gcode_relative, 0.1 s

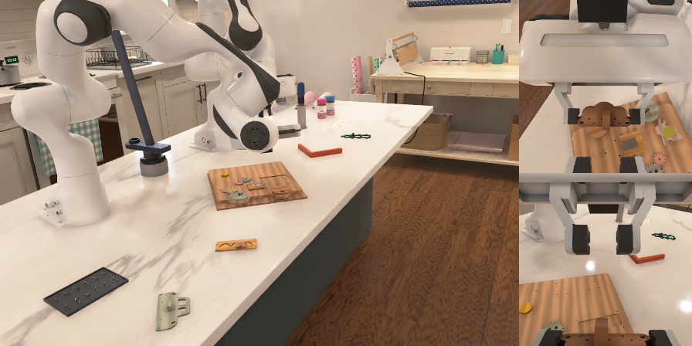R 500 -25 200, -41 88 -26, 89 44 8, 60. L 471 21 253, 37 -61 -70, -89 -44 -9, 20. Camera 1167 -1151 567, -50 80 -35, 86 51 -6

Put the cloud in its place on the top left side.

T1 G91 G1 X0.0 Y0.0 Z0.0 A0.0 B0.0 C0.0 S52.0
T2 G91 G1 X0.7 Y-1.2 Z-1.5
